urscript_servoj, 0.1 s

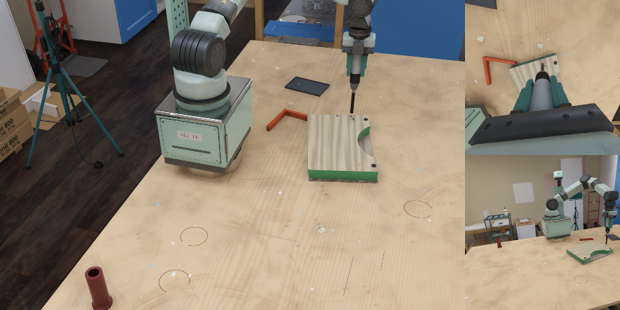R joints -81 59 -66 98 60 65 80, 385 302 972, 0 1 -100, 99 12 0, 32. Camera 557 -1236 1749, -30 76 -58, 94 34 -5
servoj([-1.4205, 1.0362, -1.1478, 1.7076, 1.0503, 1.1429, 1.3919])
rq_move(169)

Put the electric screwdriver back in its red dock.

servoj([-1.4211, 1.0349, -1.1494, 1.7073, 1.0491, 1.1443, 1.3924])
rq_move(255)
